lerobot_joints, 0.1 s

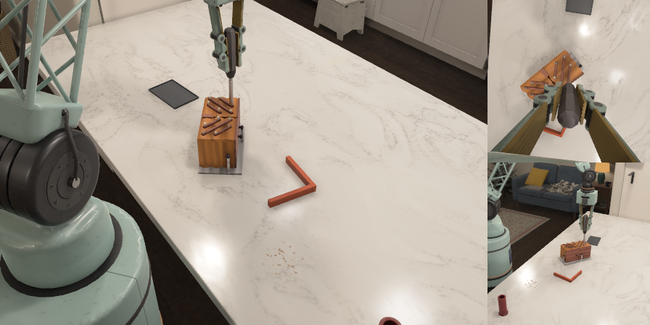R joints 9 25 120 -3 34 116, 641 -110 250, 1 -3 -100, 84 -55 2, 28. Torso joints 111. Base. Camera -384 -426 822, 73 20 -65, 26 -97 0
{"j1.pos": 9.5, "j2.pos": 25.0, "j3.pos": 120.4, "j4.pos": -3.1, "j5.pos": 34.5, "j6.pos": 116.0, "grip.pos": 16, "t1.pos": 111.5, "forward.pos": 0.0, "left.pos": 0.0, "turn_left.pos": 0.0}

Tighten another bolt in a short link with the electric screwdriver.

{"j1.pos": 9.6, "j2.pos": 25.1, "j3.pos": 120.4, "j4.pos": -2.7, "j5.pos": 34.2, "j6.pos": 115.4, "grip.pos": 0, "t1.pos": 111.3, "forward.pos": -0.1, "left.pos": -0.1, "turn_left.pos": 0.0}
